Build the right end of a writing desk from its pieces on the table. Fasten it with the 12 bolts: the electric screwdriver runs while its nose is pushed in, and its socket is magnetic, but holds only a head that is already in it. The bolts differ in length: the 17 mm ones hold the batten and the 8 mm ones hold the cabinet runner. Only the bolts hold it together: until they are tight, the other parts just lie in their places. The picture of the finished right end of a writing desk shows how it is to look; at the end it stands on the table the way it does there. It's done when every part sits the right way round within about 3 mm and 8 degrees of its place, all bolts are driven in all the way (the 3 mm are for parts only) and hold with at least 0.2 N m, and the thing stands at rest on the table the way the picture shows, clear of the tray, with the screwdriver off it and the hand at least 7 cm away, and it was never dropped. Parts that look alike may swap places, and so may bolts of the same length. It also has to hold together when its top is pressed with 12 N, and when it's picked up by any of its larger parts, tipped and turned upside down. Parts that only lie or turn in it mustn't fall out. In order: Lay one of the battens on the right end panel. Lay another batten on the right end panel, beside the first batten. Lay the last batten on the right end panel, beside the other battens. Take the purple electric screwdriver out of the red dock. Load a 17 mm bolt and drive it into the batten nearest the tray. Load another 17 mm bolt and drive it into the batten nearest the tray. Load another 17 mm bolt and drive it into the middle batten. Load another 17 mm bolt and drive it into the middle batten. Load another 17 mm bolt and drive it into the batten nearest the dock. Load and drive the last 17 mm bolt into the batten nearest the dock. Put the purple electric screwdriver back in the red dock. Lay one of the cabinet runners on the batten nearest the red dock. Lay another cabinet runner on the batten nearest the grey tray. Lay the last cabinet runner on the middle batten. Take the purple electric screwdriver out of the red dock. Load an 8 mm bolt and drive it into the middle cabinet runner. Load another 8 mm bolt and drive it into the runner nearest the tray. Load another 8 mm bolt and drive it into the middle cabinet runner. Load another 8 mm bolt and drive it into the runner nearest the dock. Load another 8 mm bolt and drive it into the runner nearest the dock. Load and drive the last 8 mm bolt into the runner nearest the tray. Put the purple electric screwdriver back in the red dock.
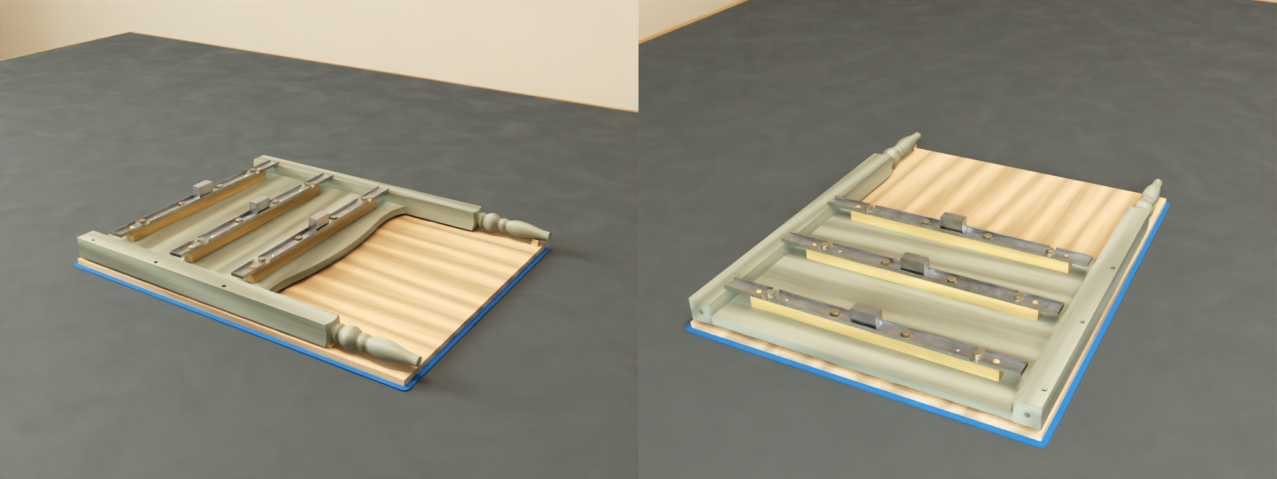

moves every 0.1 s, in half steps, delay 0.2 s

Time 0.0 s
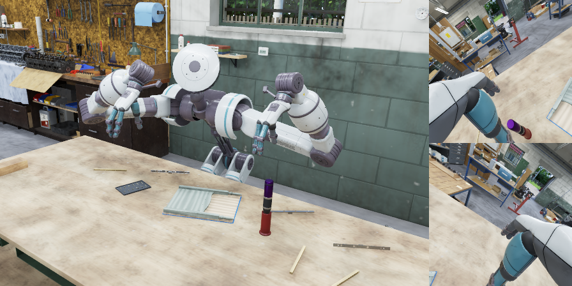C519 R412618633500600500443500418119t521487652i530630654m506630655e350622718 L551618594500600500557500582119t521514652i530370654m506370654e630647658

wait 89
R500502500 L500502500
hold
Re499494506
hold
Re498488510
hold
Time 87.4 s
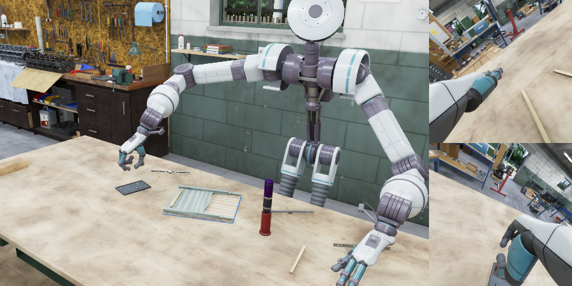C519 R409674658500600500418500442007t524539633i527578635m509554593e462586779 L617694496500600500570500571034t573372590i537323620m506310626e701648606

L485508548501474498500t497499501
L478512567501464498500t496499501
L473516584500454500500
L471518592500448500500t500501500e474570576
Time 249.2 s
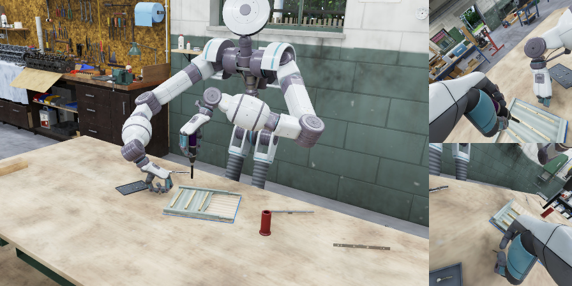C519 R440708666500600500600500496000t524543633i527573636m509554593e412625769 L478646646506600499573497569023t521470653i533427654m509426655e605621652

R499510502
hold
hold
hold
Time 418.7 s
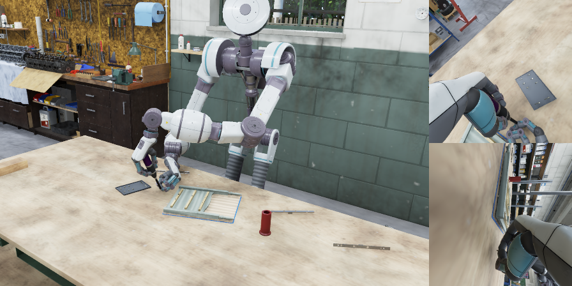C519 R440705669442555440567491427000t524550633i528565635m509555583e459676832 L429674660531590530571457556023t520469652i532427654m507425654e545630667

L502502501513534510500
L501500503511532509500
L502498501507520508500
L502500501503508503500
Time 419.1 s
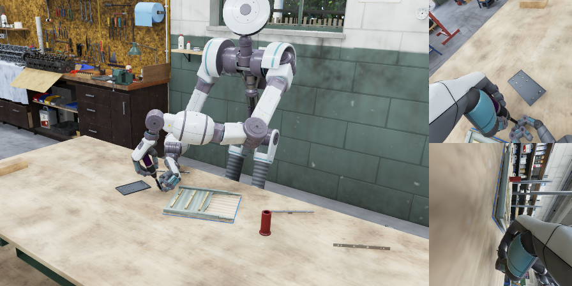C519 R440705669442555440567491427000t524550633i528565635m509555583e459676832 L429674661532590529585459533023t520469652i532427654m507425654e547630667

hold
L501500503501500498500
R500498500
hold
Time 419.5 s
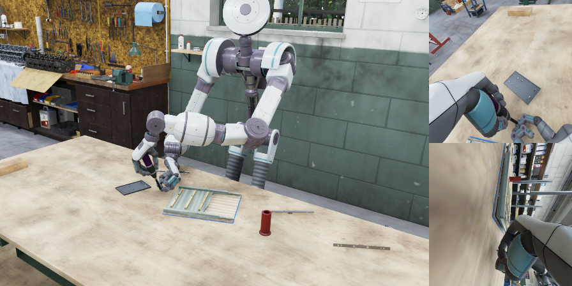C519 R440705669442555440567491427000t524550633i528565635m509555583e459676832 L430674661531590529588461526023t520469652i532427654m507425654e547630667

Le467574577
L500498500
L501500503500492496500
Rt499503498 L497486497494484495500
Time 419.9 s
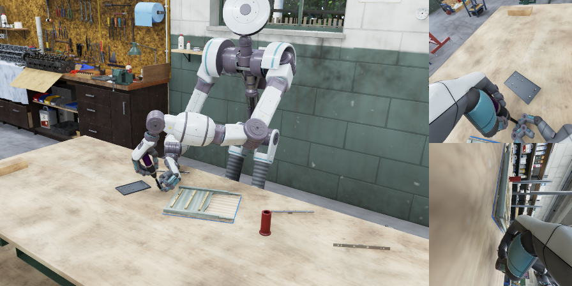C519 R440705669442555440567491427000t524550633i528565635m509555583e459676832 L429674661531590530588461526023t519469652i532427654m507425654e543640676

L498488495493476492500
L498486495492470490500e493482486
L495478496490468489500e494466473
L494478493490468489500e493460471
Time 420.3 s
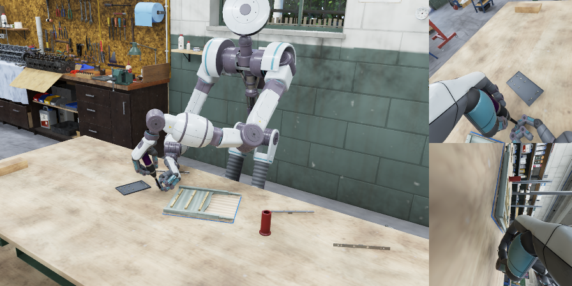C519 R440705669442555440567491427000t523550633i528565636m509555583e459676832 L429673660531590531582459539023t520469652i532427654m507425654e542638676

Rt501503499 L493480490492472490500e487460475
Rt502502499 L491480487493480492500
L488480488495490496500
L489484491
